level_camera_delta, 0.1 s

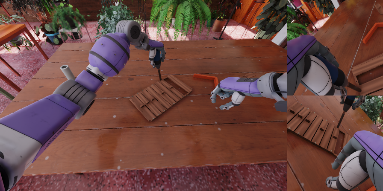R 276 338 245, 0 100 1, -53 0 85, 9, tips 15 30 124, 15 64 125, 7 44 74, -10 40 66. L 72 331 499, 21 98 5, -72 18 -67, 41, tips 15 -19 125, 21 -75 125, 4 -75 125, -12 -75 122. Base. Head 13 50. Camera 471, 0 77 64, 100 0 0

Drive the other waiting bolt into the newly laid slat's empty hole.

R500500500500500500499t500501500i500499500m500500500r500500500 L501505501500499500499t500500499i500500500m500500500r500500500 B500500500 E499500
